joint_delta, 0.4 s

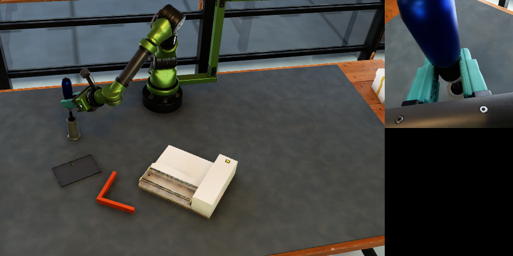R joints -2 28 -47 117 -70 63 -72, 164 -371 177, -56 -67 -49, -77 64 -1, 30. Camera 1477 -307 1243, -70 21 -68, 23 97 7

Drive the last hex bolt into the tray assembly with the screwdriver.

R499442490457539542482470
